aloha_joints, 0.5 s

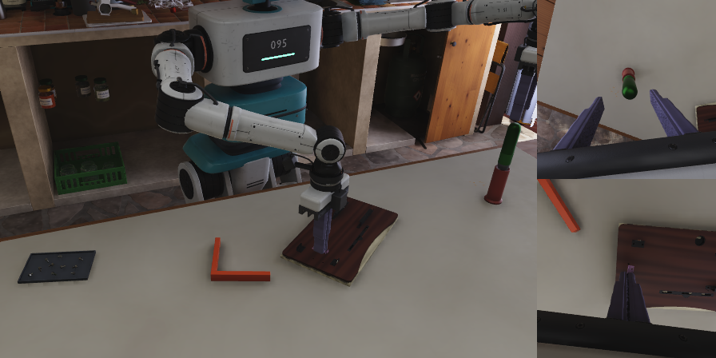R joints 89 25 -102 83 -89 76 -144, 509 -114 63, 0 2 -100, -36 93 2, 1. L joints 106 52 -90 53 -90 106 21, 538 490 274, 0 0 -100, 34 -94 0, 80. Torso joints 332. Base. Camera 1182 -703 774, -71 47 -52, 54 84 2
[1.842, 0.908, -1.571, 0.921, -1.567, 1.844, 0.364, 0.63, 1.551, 0.444, -1.784, 1.454, -1.545, 1.332, -2.506, 0.00, 0.332, 0.000, 0.000, 0.000]

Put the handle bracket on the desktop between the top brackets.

[1.841, 0.908, -1.571, 0.922, -1.567, 1.844, 0.365, 0.63, 1.526, 0.426, -1.804, 1.431, -1.576, 1.316, -2.566, 0.00, 0.333, 0.000, 0.000, 0.000]
